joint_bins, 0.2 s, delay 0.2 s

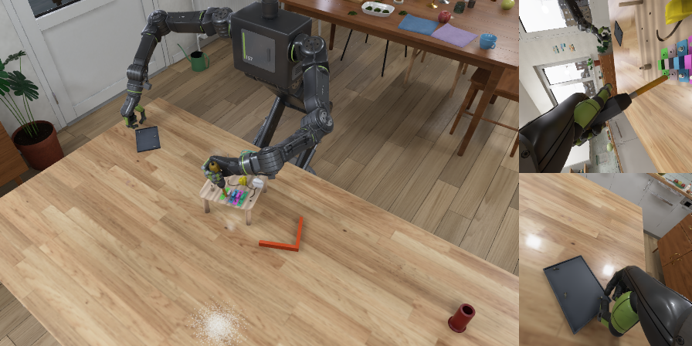R joints 66 74 -84 100 -111 44 -135, 483 -361 795, -11 23 -97, 98 -12 -14, 1, tips 17 36 107, 18 59 108, 6 43 74, -10 40 66, -21 39 59. L joints 66 35 -36 51 108 -66 -130, 702 251 991, 82 -27 -50, 27 96 -8, 0, tips 65 -96 79, 21 -31 73, 5 -28 61, -11 -28 56, -27 -35 65. Torso joints 366. Base. Camera 1253 895 1890, -55 -43 -71, -60 80 -2

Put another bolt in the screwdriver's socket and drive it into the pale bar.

124 127 125 130 109 121 122 1 128 128 128 128 128 128 128 128 128 128 128 128 128 128 128 128 128 128 128 128 128 128 0 128 128 128 128 128 128 128 128 128 128 128 128 128 128 128 128 128 128 128
